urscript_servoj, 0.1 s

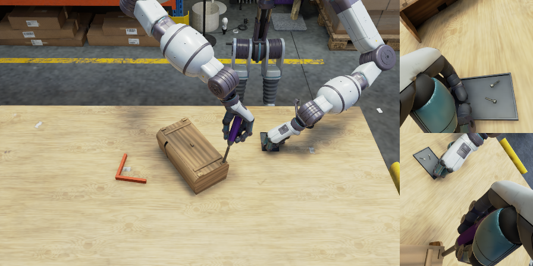R joints 105 47 -117 101 100 -48 -55, 653 -194 240, 25 -27 -93, -11 95 -30, 19, tips 21 37 153, 33 75 154, 9 78 154. L joints 42 38 -66 100 65 -53 -18, 498 24 2, -16 0 -99, -36 93 6, 0, tips 24 -44 133, 27 -73 135, 9 -54 93. Torso joints 566. Base. Camera 1587 -331 1260, -68 1 -73, 1 100 1
servoj([1.8339, 0.8271, -2.0361, 1.7625, 1.7517, -0.8303, -0.9664]) # right
rq_move(214) # right
set_thumb([0.021, 0.037, 0.153]) # right
set_index([0.033, 0.075, 0.154]) # right
set_middle([0.009, 0.078, 0.154]) # right
servoj([0.7328, 0.6707, -1.1514, 1.7530, 1.1361, -0.9225, -0.3057]) # left
rq_move(255) # left
set_thumb([0.024, -0.044, 0.133]) # left
set_index([0.027, -0.073, 0.135]) # left
set_middle([0.009, -0.054, 0.093]) # left
set_torso([0.566])
set_base([0.000, 0.000, 0.0000])

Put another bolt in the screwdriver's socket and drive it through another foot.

servoj([1.8690, 0.8093, -2.0826, 1.8347, 1.5873, -0.8048, -0.8161]) # right
rq_move(246) # right
set_thumb([0.022, 0.053, 0.148]) # right
set_index([0.032, 0.070, 0.152]) # right
set_middle([0.008, 0.069, 0.151]) # right
servoj([0.7325, 0.6709, -1.1513, 1.7523, 1.1356, -0.9215, -0.3065]) # left
set_thumb([0.024, -0.043, 0.133]) # left
set_index([0.027, -0.072, 0.135]) # left
set_base([0.000, 0.000, -0.0001])
